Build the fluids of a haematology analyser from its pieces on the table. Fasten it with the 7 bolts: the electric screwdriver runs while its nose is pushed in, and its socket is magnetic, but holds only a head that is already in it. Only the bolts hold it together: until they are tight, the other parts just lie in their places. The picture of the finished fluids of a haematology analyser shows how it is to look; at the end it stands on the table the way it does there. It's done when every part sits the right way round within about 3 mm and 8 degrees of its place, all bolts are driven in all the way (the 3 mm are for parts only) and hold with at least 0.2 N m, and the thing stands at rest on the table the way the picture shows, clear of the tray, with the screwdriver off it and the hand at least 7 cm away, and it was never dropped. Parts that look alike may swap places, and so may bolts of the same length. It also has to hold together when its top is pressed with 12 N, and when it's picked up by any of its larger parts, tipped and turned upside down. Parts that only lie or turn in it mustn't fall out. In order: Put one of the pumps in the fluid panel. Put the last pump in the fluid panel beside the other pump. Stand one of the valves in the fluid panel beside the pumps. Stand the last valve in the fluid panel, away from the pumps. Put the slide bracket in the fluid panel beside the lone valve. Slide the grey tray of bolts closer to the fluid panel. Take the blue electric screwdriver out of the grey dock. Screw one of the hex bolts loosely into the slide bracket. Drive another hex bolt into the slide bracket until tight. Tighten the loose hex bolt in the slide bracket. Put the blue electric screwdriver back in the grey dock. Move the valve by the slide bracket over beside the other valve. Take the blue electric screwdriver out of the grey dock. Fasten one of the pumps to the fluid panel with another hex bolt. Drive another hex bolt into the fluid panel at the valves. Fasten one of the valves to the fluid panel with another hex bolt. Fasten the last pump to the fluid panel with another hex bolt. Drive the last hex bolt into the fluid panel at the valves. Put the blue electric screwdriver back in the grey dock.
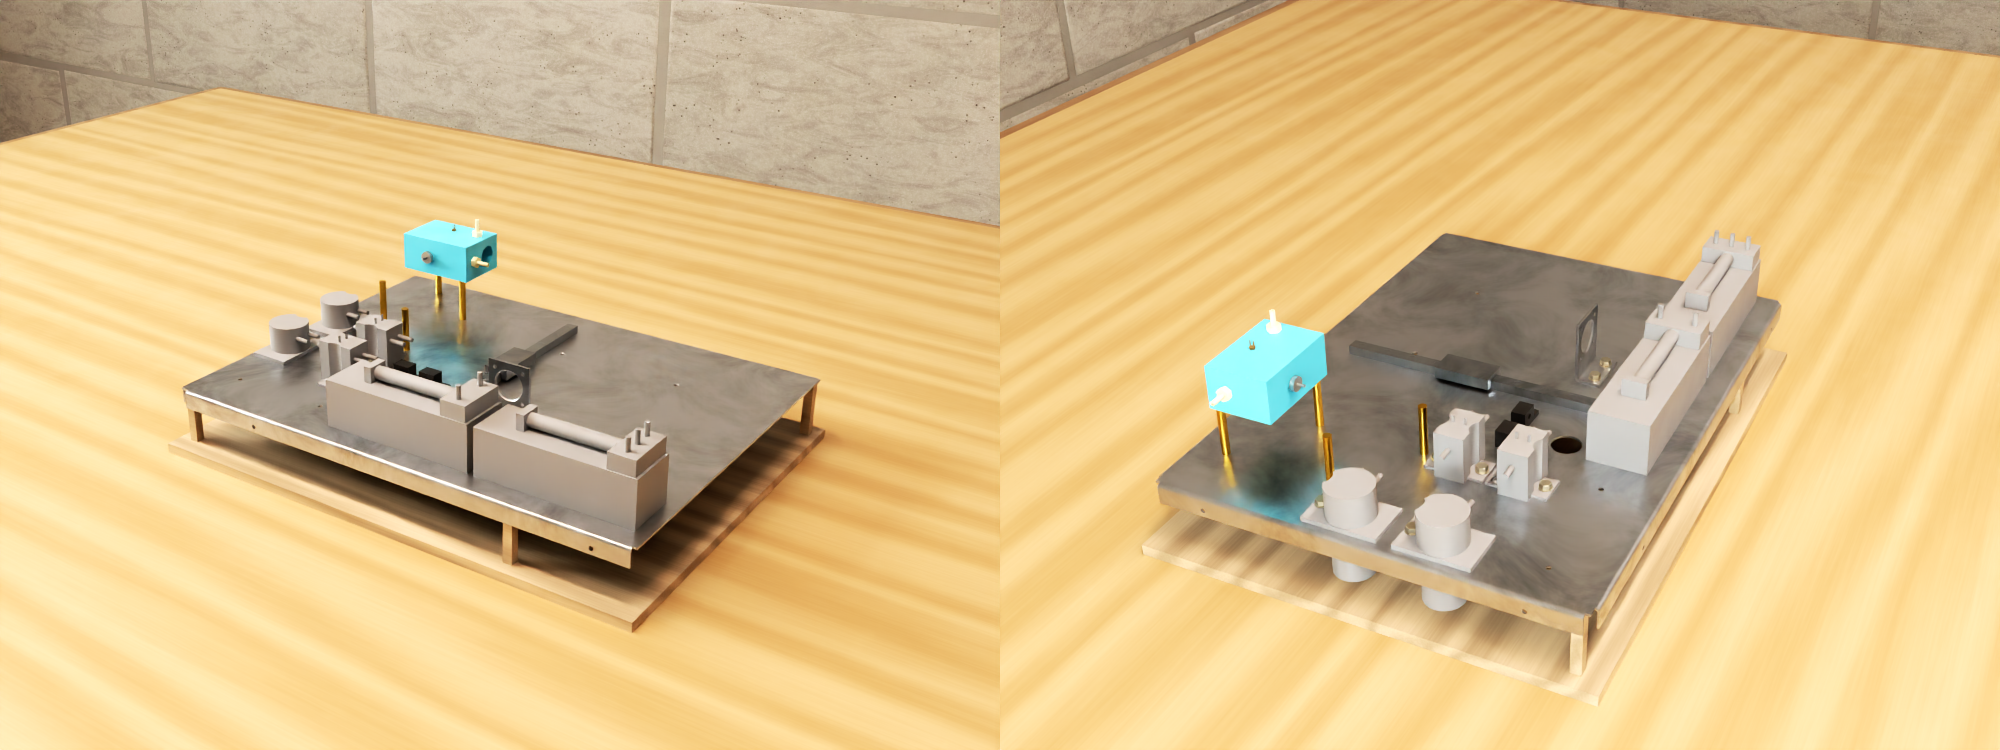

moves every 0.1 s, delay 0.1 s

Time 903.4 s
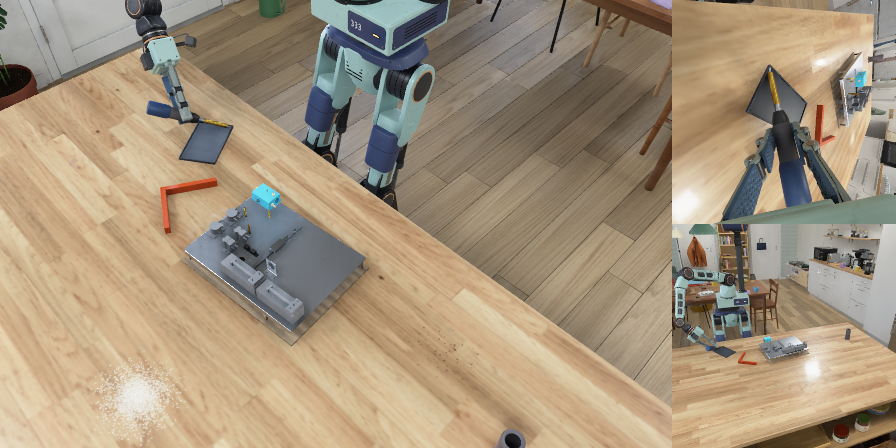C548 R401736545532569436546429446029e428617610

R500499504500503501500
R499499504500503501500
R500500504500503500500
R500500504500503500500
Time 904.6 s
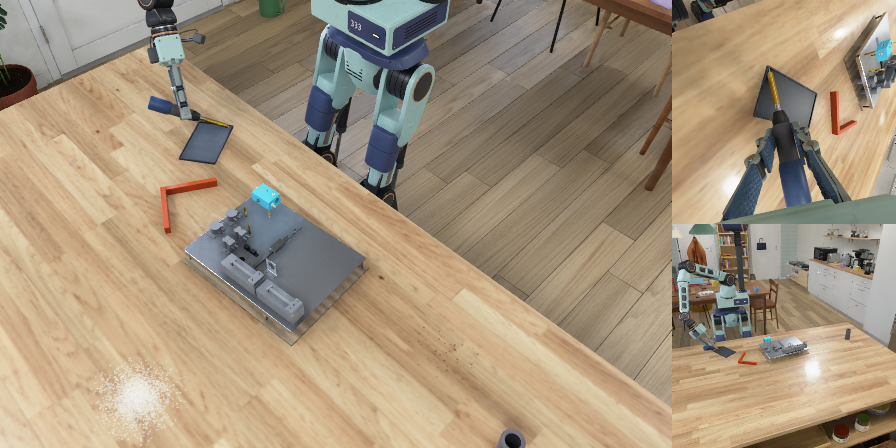C548 R402736548517584448533445423029e432601602

R500501500514506502500
R500500500514506503500
R500500500514505503500
R500500500514505503500
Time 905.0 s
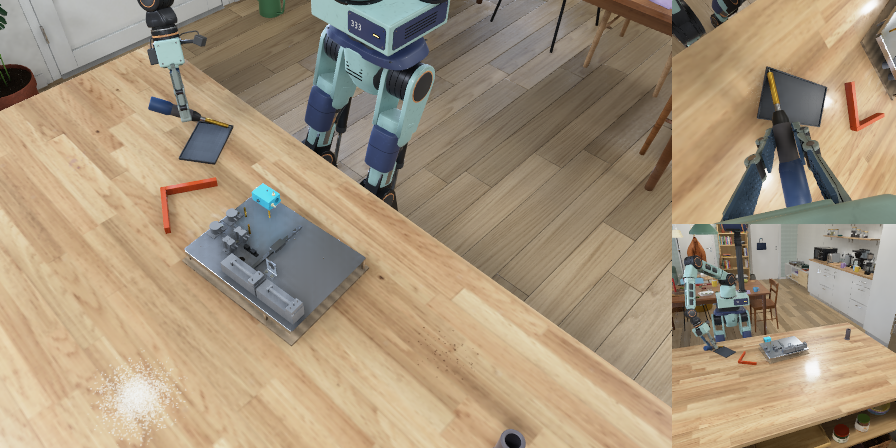C548 R402736548512593464525462411029e435594586

R500500501515505502500
R501500501515505503500
R501501501515505503500
R501501501514505503500
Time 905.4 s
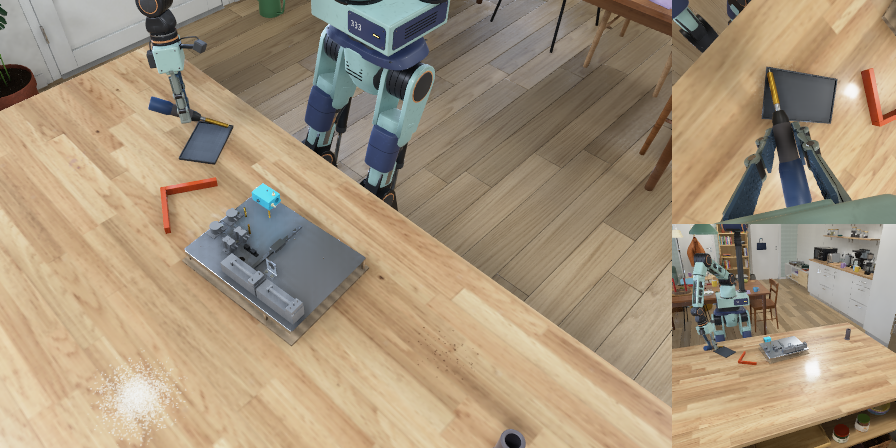C548 R402736548508598483516482403029e441591567

R500501500514505502500
R500501500515505503500
R501501500515505503500
R501502500514505503500
